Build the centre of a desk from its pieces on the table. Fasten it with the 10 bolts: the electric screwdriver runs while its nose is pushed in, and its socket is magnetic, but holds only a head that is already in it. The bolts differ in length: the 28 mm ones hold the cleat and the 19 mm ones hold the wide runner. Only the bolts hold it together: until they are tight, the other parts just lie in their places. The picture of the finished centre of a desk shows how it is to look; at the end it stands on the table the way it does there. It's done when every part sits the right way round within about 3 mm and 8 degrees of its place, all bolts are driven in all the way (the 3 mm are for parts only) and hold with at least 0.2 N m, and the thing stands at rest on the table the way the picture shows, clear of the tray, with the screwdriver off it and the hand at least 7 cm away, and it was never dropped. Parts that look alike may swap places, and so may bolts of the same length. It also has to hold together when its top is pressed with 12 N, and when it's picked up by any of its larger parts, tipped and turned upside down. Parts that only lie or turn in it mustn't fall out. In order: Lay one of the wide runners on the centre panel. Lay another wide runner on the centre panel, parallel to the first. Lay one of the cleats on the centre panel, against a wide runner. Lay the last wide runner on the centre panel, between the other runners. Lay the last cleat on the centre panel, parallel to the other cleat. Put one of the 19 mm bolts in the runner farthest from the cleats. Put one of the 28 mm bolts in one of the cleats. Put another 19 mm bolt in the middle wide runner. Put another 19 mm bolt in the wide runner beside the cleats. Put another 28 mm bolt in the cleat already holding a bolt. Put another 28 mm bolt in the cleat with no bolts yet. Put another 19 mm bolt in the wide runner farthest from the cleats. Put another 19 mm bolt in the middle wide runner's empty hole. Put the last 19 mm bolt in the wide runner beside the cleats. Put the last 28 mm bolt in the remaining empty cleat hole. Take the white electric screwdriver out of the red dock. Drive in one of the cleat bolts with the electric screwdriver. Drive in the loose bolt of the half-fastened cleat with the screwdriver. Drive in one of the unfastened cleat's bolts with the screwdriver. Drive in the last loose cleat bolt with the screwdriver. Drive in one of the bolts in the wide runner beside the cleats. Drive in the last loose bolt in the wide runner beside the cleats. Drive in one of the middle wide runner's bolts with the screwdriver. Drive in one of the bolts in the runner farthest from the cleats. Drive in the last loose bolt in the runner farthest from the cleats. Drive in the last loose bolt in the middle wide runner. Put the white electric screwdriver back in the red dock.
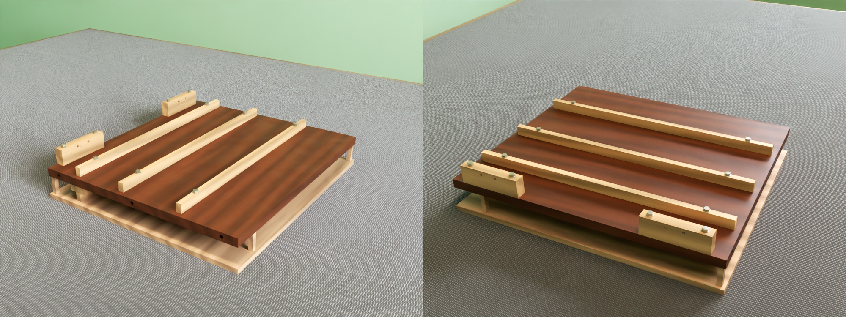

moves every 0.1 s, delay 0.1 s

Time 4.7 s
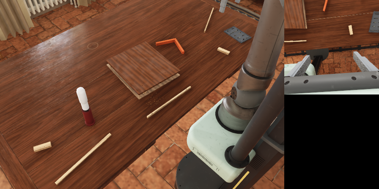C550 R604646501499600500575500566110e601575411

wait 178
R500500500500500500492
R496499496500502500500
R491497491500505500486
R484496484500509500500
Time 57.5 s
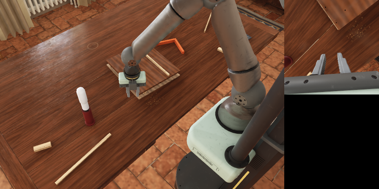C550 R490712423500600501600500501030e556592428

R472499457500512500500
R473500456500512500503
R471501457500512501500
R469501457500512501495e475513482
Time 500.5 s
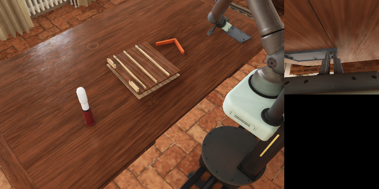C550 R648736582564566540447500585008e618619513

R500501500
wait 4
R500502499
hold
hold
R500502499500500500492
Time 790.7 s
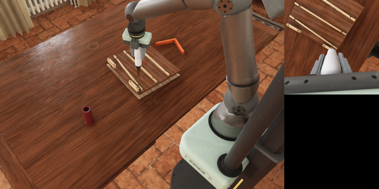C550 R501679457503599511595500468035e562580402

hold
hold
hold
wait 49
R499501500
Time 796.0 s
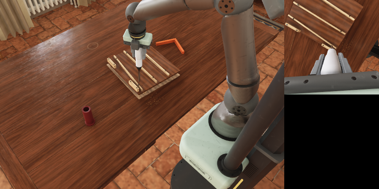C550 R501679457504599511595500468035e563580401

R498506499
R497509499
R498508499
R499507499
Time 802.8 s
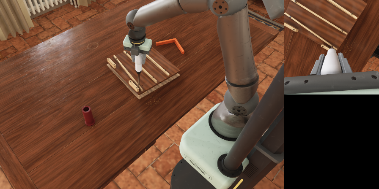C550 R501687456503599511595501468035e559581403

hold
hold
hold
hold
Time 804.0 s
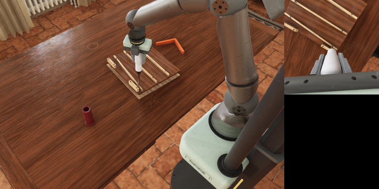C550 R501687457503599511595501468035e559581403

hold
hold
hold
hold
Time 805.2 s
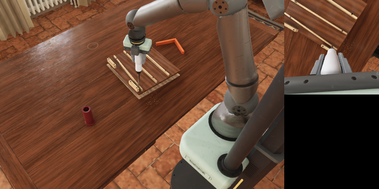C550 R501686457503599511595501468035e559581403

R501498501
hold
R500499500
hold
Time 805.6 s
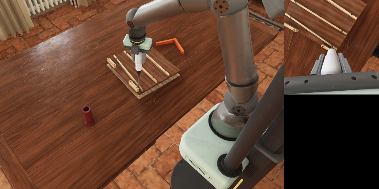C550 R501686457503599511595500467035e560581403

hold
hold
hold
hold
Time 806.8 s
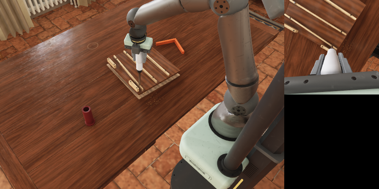C550 R502686457503599511595500467035e560581403

R503499501
R503500501
R503500501
R503499502
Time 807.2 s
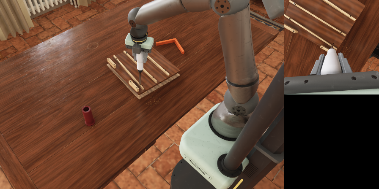C550 R503686458503599511595501468035e561580403

R504499502501500499500
R503499501
R503499501
R502499502
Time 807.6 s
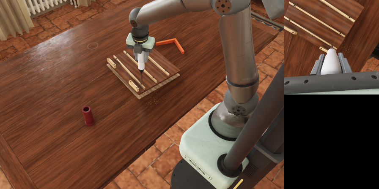C550 R504685458503599512595501468035e562580403

R502499502
R502499502
R502500501
hold
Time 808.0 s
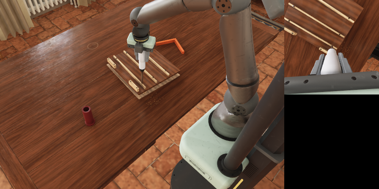C550 R505686459504599511595500468035e562580403

R501499500
hold
hold
hold
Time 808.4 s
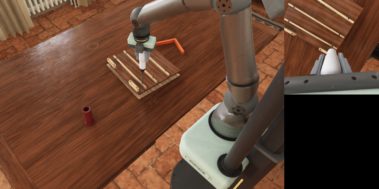C550 R505686459504599512595500468035e562580403

hold
hold
hold
hold
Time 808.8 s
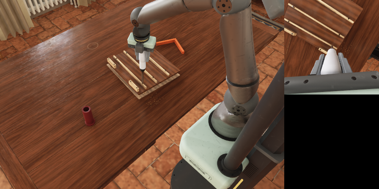C550 R505686459504599512595500468035e562580403

hold
hold
hold
hold
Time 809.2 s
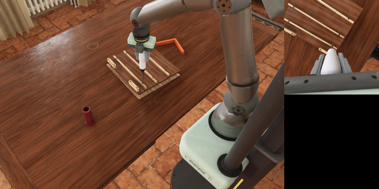C550 R505686459504599512595500468035e562580403

hold
hold
hold
hold
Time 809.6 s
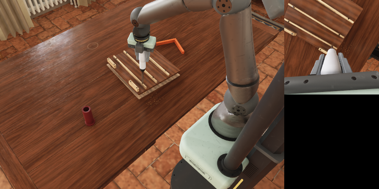C550 R505686459504599512595500468035e562580403

hold
hold
hold
hold
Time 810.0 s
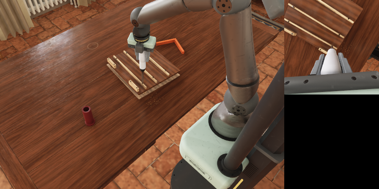C550 R505686459504599512595500468035e562580403

hold
hold
hold
hold
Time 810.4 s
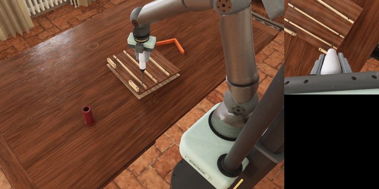C550 R505686459504599512595500468035e562580403

hold
hold
hold
hold
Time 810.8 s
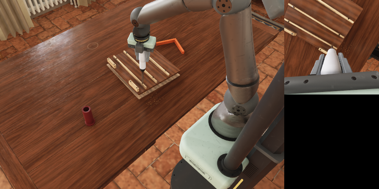C550 R505686459504599512595500468035e562580403

hold
hold
hold
hold
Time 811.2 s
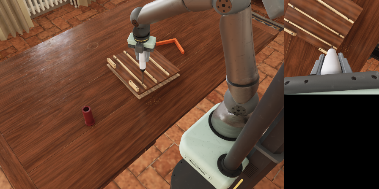C550 R505686459504599512595500468035e562580403

hold
hold
hold
R499499500
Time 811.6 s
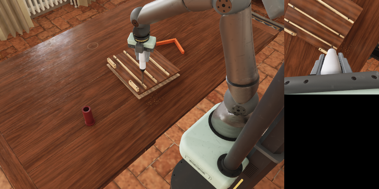C550 R505686459504599512595500468035e562580403

R498499499
R498499498
R498499497
R499499498499500501500
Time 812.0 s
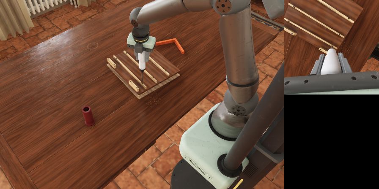C550 R505686459504599512595500467035e562580403

hold
hold
R499499499
hold
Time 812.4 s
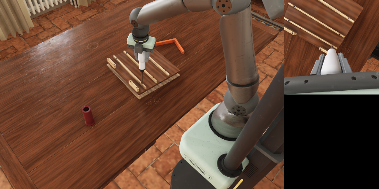C550 R504686459504599512595500467035e562580403

hold
hold
hold
hold
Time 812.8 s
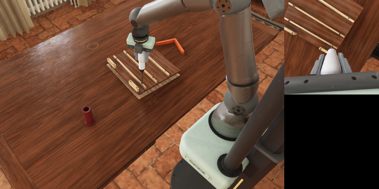C550 R504686459504599512595500467035e562580403

hold
hold
hold
hold
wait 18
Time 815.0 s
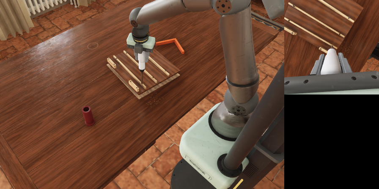C550 R504686459504599512595500467035e562580403

hold
hold
hold
hold
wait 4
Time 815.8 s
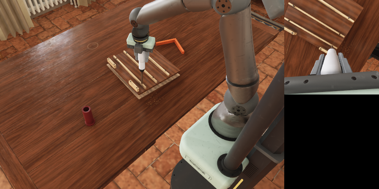C550 R504686459504599512595500467035e562580403

hold
hold
hold
hold
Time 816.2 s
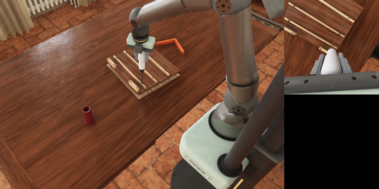C550 R504686459504599512595500467035e562580403

hold
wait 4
R500499500
hold
hold
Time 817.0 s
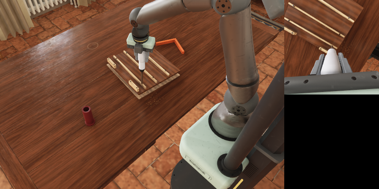C550 R504686459504599512595500467035e562580403

R500499500
hold
hold
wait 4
R500500500
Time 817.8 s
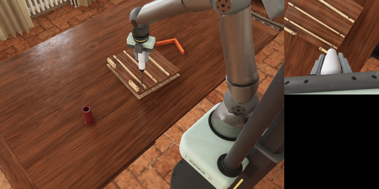C550 R504686459504599511595500467035e562580403

R500503500
R500505500
R500507500
hold
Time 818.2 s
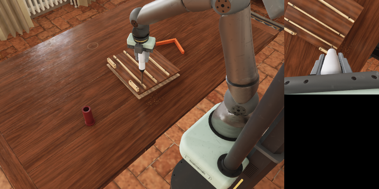C550 R504686459504599511595500467035e561580403

hold
R499504499
hold
R500505499
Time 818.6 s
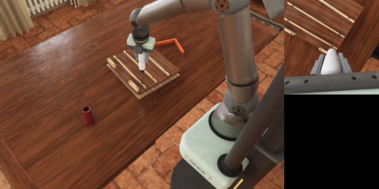C550 R505687459504599511595500467035e561580403

hold
hold
R499505500
hold
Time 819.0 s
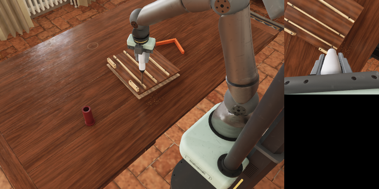C550 R505687459504599512595500467035e561580403

hold
R500505499
hold
R500506499
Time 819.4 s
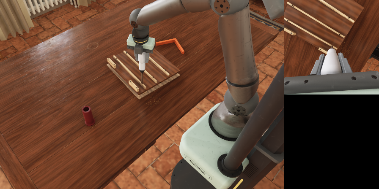C550 R505687459504599511595500467035e561580403

hold
R499505500
hold
hold
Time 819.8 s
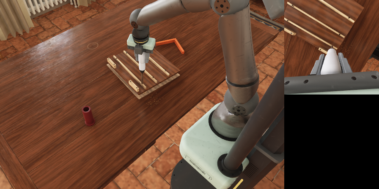C550 R505687459504599511595500467035e561581403

R500505499
hold
hold
hold
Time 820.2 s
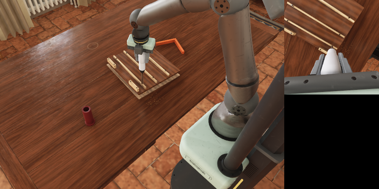C550 R505687459504599512595500467035e561581403

hold
hold
hold
hold
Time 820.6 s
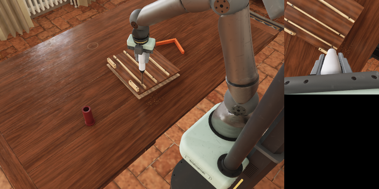C550 R505687459504599512595500467035e561581403

hold
R499505500
hold
hold
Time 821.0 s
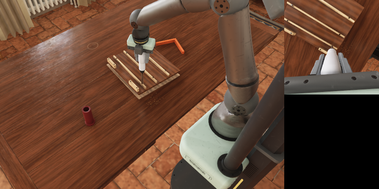C550 R505688459504599511595500467035e560581403

R500505499
hold
hold
hold
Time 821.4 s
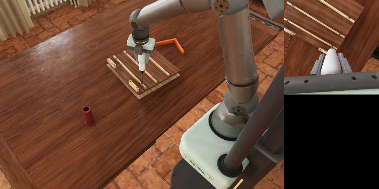C550 R505688459504599512595500467035e561581403

R499505500
hold
hold
R500505499
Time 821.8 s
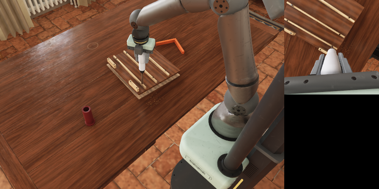C550 R505688459504599511595500467035e560581403

hold
hold
hold
R499505500
